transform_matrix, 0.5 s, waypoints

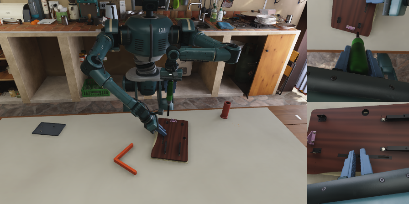R 448 46 791, 1 65 -76, 100 -1 0, 12. L 324 89 980, 0 0 -100, -21 -98 0, 32. Base. Camera 1277 -111 1543, -83 10 -55, 10 99 2
right matrix: 0.001 1.000 0.007 0.448 0.762 -0.005 0.648 0.046 0.648 0.005 -0.762 0.791; gripper: 0.012
left matrix: 0.977 -0.213 0.001 0.324 -0.213 -0.977 0.002 0.089 0.001 -0.002 -1.000 0.980; gripper: 0.032
base: 0.000 0.000 0.000

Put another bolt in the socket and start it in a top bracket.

right matrix: -0.001 1.000 0.012 0.448 0.759 -0.007 0.651 0.045 0.651 0.010 -0.759 0.789
left matrix: 0.977 -0.213 0.001 0.332 -0.213 -0.977 0.002 0.086 0.001 -0.002 -1.000 0.974; gripper: 0.000
